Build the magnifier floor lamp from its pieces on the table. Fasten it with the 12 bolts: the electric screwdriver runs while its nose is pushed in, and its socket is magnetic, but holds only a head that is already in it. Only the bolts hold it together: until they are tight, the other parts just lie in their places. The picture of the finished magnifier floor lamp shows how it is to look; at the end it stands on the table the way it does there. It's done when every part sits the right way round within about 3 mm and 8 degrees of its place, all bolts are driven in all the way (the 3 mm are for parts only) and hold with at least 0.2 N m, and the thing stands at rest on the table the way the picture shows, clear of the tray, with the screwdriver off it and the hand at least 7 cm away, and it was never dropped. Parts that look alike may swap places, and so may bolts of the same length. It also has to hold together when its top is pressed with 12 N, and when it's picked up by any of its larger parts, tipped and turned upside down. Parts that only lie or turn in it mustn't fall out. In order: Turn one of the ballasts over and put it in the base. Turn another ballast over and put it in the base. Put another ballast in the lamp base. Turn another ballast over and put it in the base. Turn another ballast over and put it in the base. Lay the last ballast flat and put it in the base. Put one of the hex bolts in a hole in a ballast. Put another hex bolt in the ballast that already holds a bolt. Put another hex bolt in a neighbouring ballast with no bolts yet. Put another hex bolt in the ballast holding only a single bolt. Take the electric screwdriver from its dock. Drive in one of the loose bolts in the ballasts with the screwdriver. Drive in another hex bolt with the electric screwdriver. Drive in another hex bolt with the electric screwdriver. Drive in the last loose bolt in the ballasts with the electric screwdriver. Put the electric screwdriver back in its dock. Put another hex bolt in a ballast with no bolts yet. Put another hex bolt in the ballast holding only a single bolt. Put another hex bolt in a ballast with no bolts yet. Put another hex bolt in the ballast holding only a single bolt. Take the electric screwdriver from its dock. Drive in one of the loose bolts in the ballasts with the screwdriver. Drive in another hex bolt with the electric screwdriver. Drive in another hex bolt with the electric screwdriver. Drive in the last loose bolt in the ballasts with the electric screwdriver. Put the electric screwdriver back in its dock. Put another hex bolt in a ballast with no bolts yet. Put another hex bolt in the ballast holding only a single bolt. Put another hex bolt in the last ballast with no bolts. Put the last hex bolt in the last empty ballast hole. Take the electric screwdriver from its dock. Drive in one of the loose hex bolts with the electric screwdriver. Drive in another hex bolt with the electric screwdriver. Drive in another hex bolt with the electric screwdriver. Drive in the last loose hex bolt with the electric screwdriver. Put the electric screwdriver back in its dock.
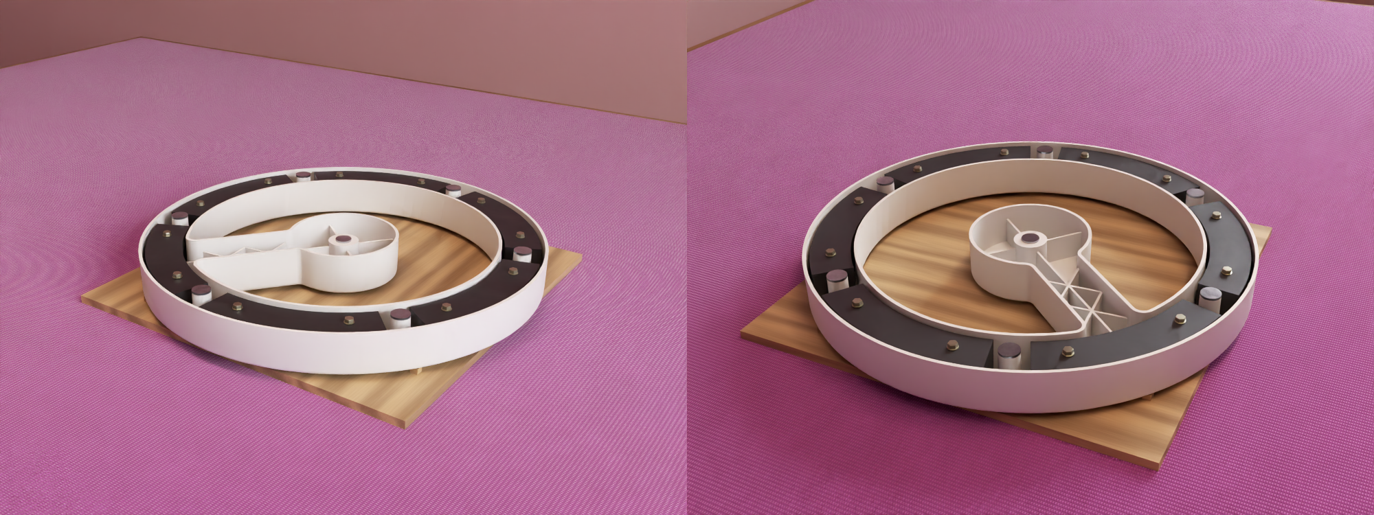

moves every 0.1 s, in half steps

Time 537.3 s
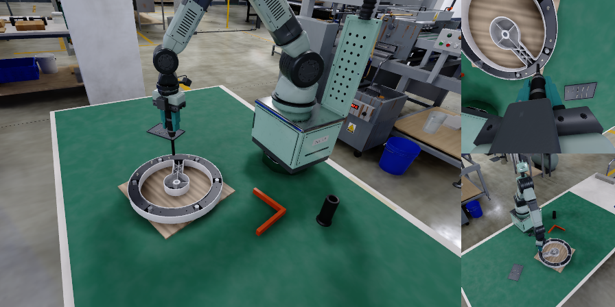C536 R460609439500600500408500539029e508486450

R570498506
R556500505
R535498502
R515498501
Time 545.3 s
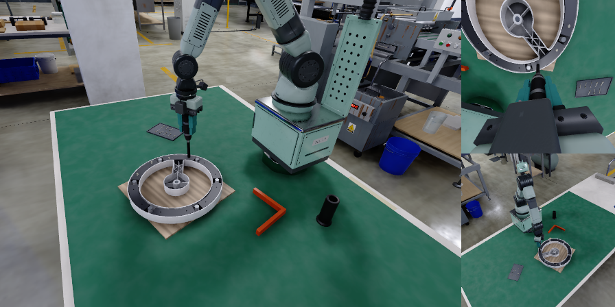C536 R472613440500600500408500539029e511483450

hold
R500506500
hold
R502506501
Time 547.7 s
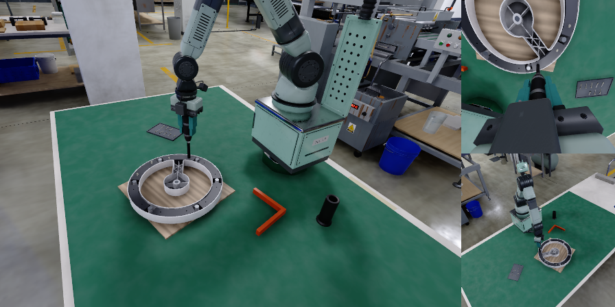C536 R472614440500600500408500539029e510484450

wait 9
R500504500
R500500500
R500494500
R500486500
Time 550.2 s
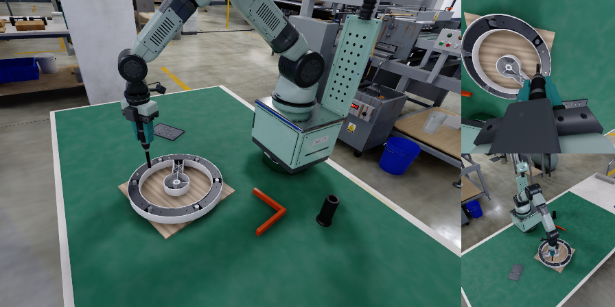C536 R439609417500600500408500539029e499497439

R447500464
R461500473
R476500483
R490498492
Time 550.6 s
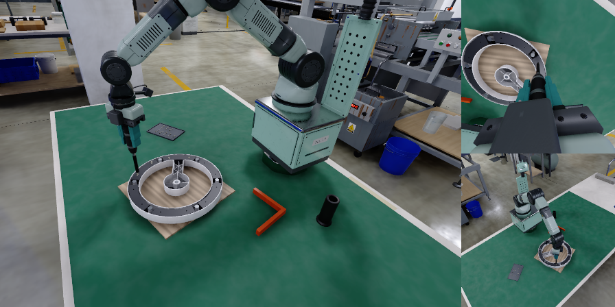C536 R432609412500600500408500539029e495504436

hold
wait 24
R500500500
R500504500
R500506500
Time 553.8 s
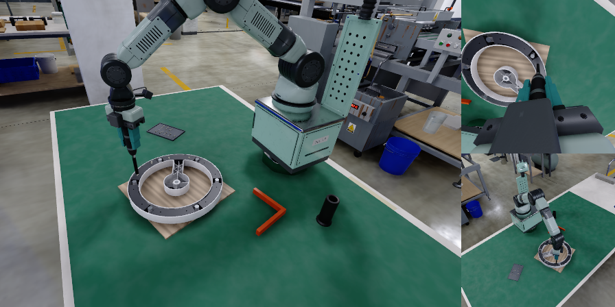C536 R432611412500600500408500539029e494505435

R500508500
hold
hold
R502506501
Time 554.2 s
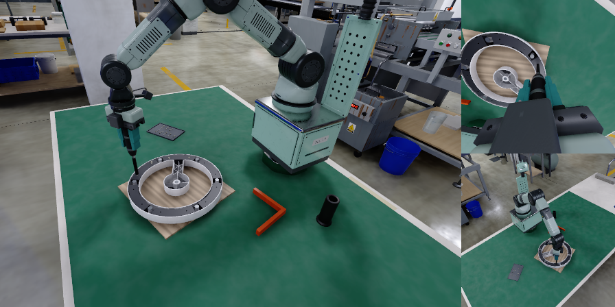C536 R432612412500600500408500539029e494506435

hold
R502506501
hold
hold
R501506498
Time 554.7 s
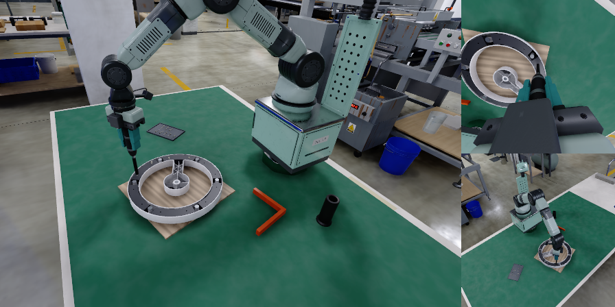C536 R432612412500600500408500539029e494506435

hold
hold
R502508501
hold
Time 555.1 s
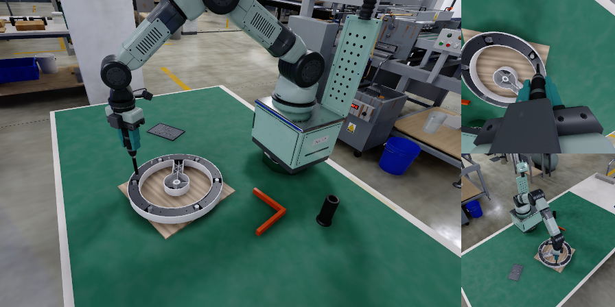C536 R432612412500600500408500539029e494506435

hold
hold
hold
hold
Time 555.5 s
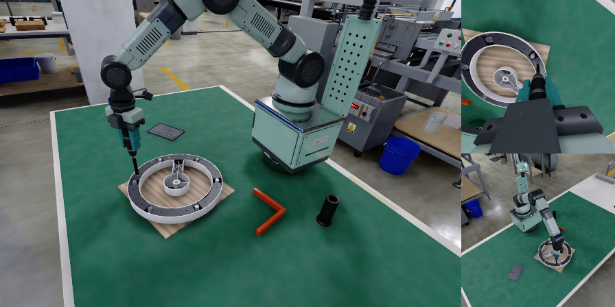C536 R432612412500600500408500539029e494506435

hold
hold
R500508500
hold
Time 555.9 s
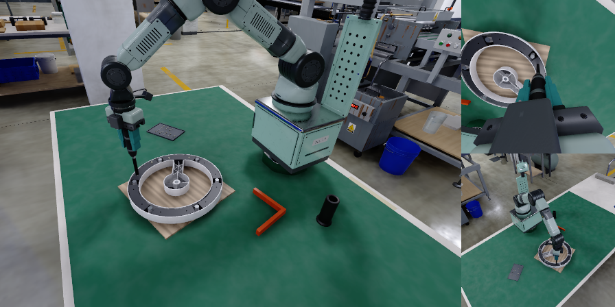C536 R432612412500600500408500539029e494506435

hold
hold
hold
hold
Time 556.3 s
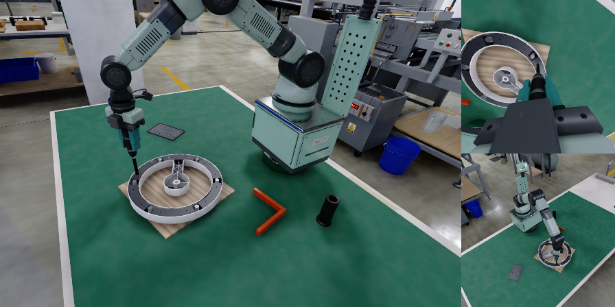C536 R432612412500600500408500539029e494506435

hold
hold
hold
hold
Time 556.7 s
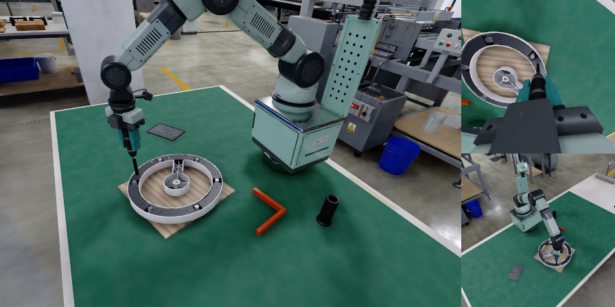C536 R432612412500600500408500539029e493506435

hold
hold
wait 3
R500508500
hold
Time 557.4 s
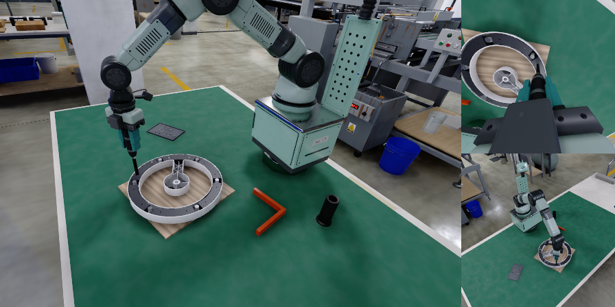C536 R432613412500600500408500539029e493506435

hold
hold
R502508501
hold
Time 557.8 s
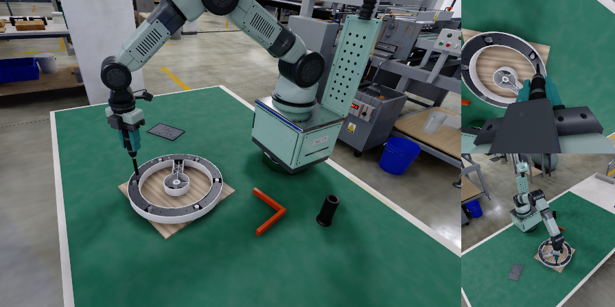C536 R432613412500600500408500539029e493506435

hold
hold
hold
hold
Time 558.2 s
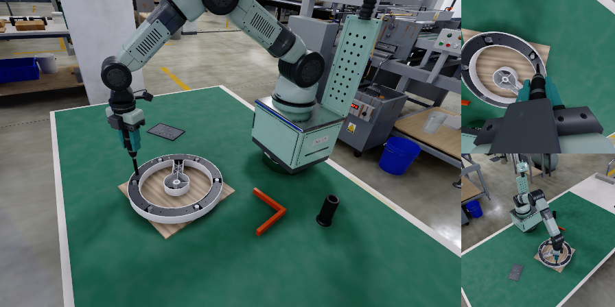C536 R432613412500600500408500539029e493506435

hold
R500508500
hold
hold
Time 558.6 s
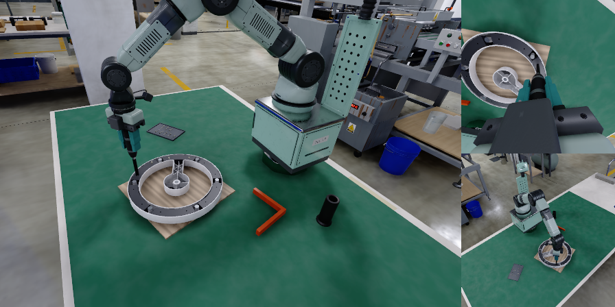C536 R432613412500600500408500539029e493507435

hold
hold
hold
hold
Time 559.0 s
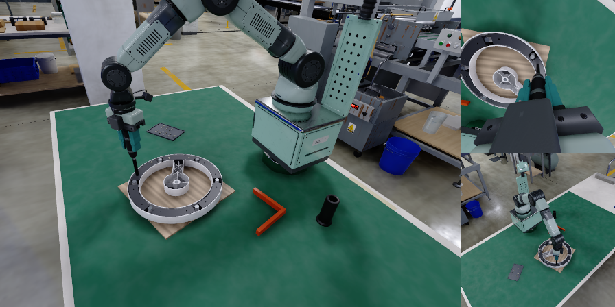C536 R432613412500600500408500539029e493507435

R502508501
hold
hold
R500508500
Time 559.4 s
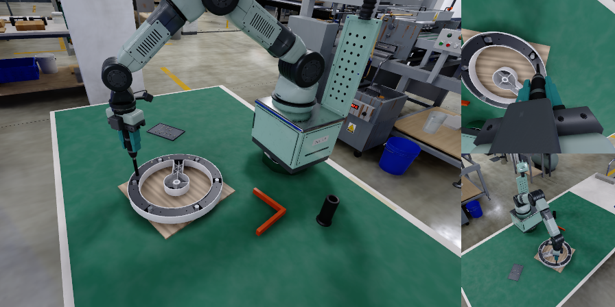C536 R432613412500600500408500539029e493506435

hold
hold
hold
R502508501
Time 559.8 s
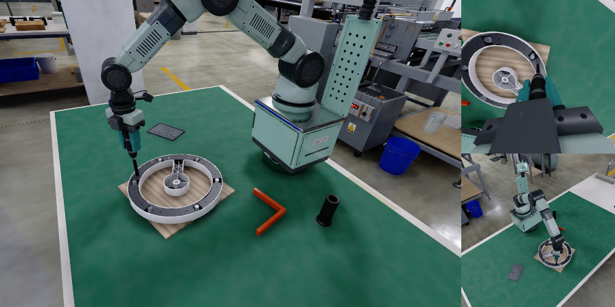C536 R432614412500600500408500539029e493507435

hold
hold
hold
hold
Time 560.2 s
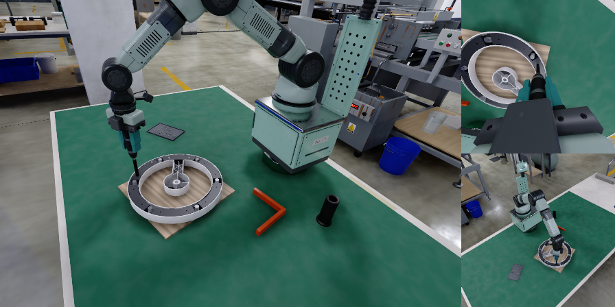C536 R432614412500600500408500539029e493507435

R500508500
hold
hold
hold
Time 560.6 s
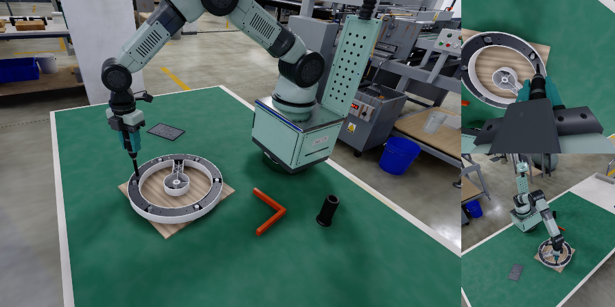C536 R432614412500600500408500539029e493507435

hold
hold
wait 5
R502506501
R502502501
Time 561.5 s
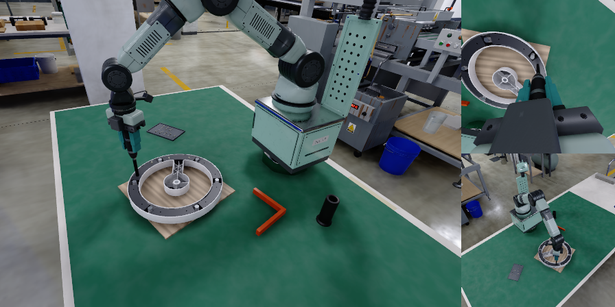C536 R432614412500600500408500539029e493507435

R502494501
R501484503
R506476513
R513474530
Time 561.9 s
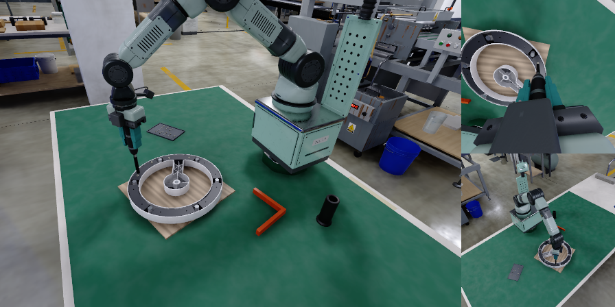C536 R433610413500600500408500539029e494505436

R520482550
R529490566
R531496567
R524500551
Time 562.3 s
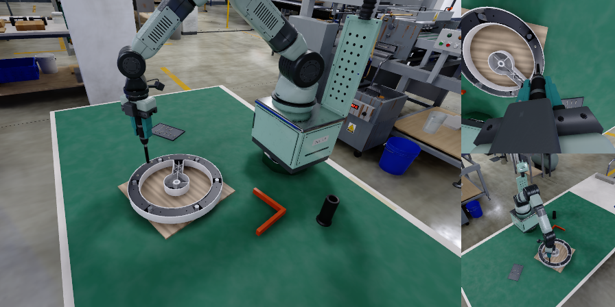C536 R439609426500600500408500539029e498498443

R514500531
R506498513
hold
hold
hold
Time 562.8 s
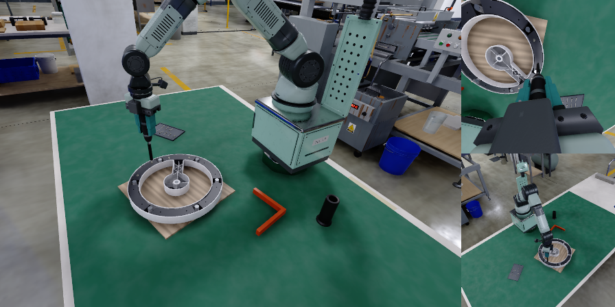C536 R440609429500600500408500539029e498496445

hold
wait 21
R500502500
R500506500
R500508500
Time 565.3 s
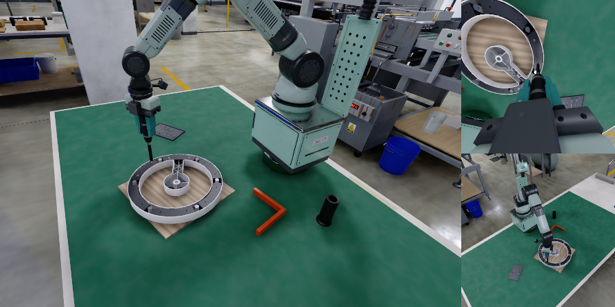C536 R440610429500600500408500539029e498496445

R500508500
R500508500
R500508500
R502506501
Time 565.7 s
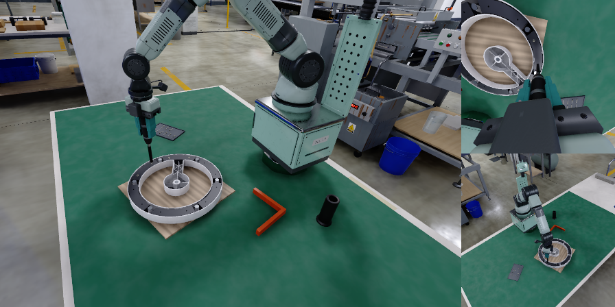C536 R440611429500600500408500539029e497497444

hold
R502506501
R502508501
hold
hold
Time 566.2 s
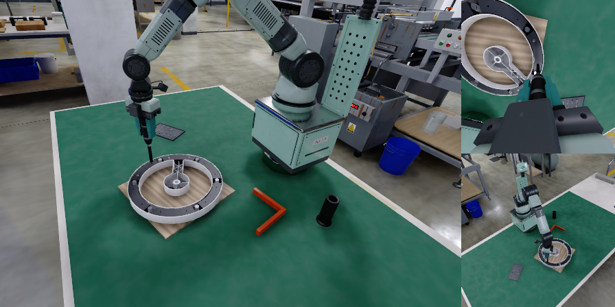C536 R440612429500600500408500539029e497497444

hold
R500506500
hold
hold
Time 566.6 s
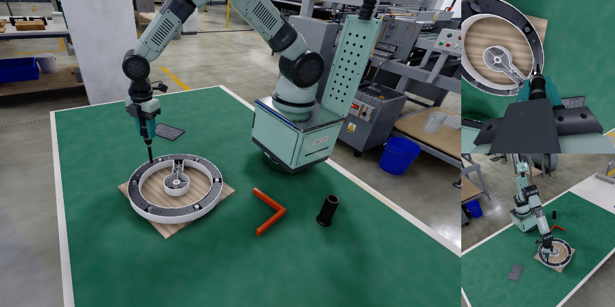C536 R440612429500600500408500539029e497498444

R502506501
hold
hold
hold
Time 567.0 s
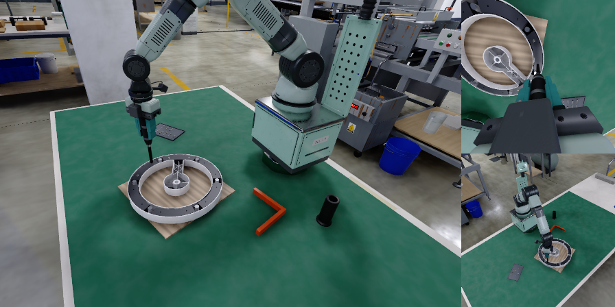C536 R440612429500600500408500539029e497498444

R502506501
hold
hold
R502508501
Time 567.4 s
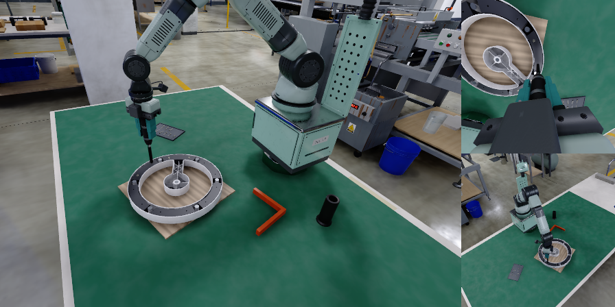C536 R440612429500600500408500539029e497498444

hold
hold
hold
R500506500
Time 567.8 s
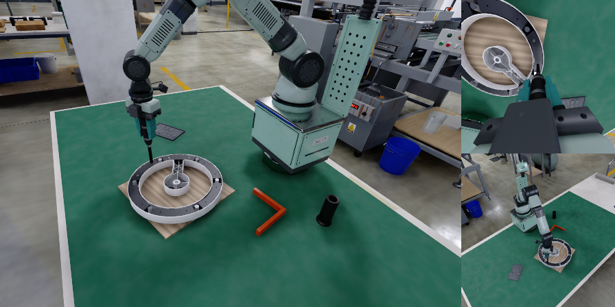C536 R440612429500600500408500539029e497498444

hold
hold
hold
hold
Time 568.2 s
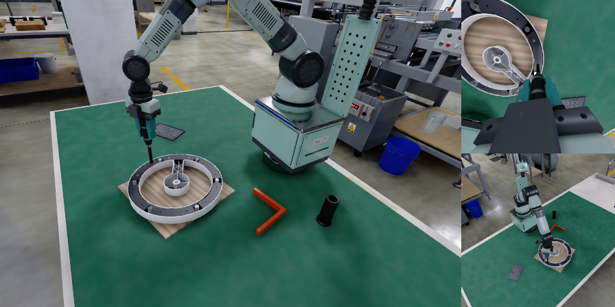C536 R440612429500600500408500539029e497498444

hold
hold
hold
hold
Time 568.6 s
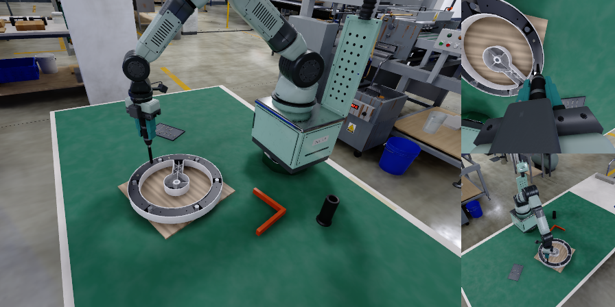C536 R440612429500600500408500539029e497498444

hold
hold
hold
hold
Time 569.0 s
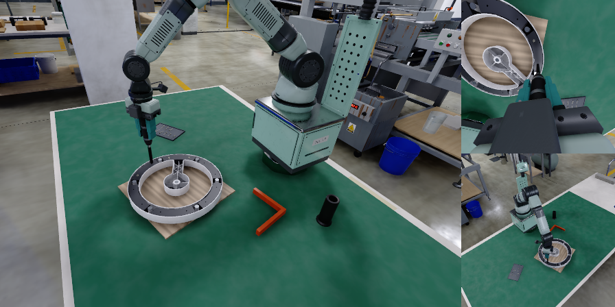C536 R440612429500600500408500539029e497498444

R502506501
R502508501
hold
hold
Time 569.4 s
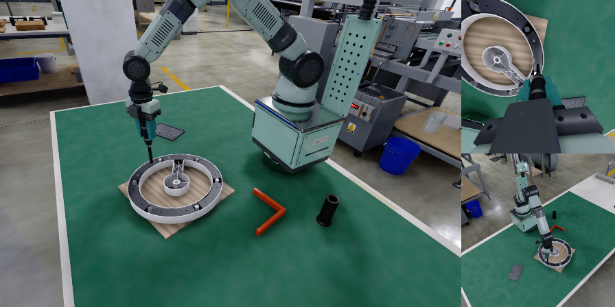C536 R440613429500600500408500539029e497498444

R500508500
hold
hold
hold
